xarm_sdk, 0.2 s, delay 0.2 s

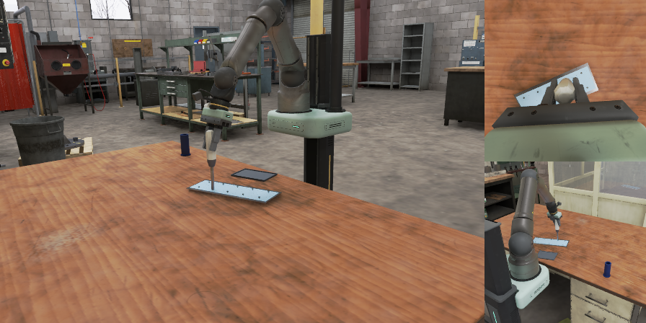R 650 233 920, 34 0 -94, 3 -100 1, 30. Base. Camera 1337 1317 1209, -58 -77 -26, -79 61 -3
arm.set_servo_cartesian([649.9, 232.7, 919.8, 179.5, -20.0, 1.6])
arm.set_gripper_position(228)
base.move(0.0, 0.0, 0.0)

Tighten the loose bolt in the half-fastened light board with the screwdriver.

arm.set_servo_cartesian([649.8, 233.5, 927.3, 179.6, -19.6, 3.2])
arm.set_gripper_position(0)
